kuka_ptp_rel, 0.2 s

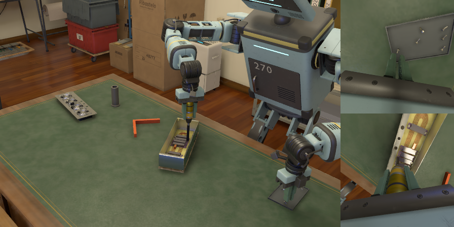R joints 122 32 -106 99 -86 75 3, 510 -139 151, 1 3 -100, 89 -46 0, 32. L joints 82 52 -68 85 71 -85 101, 534 368 40, 0 0 -100, -95 33 0, 8. Torso joints 426. Base. Camera 1550 775 918, -62 -62 -48, -71 70 2

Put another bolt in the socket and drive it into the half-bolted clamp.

R: PTP_REL {A1 -0.08, A2 -0.02, A3 -0.03, A4 0.00, A5 -0.08, A6 -0.07, A7 0.03}
R: GRIP(0.4)
L: GRIP(17.7)
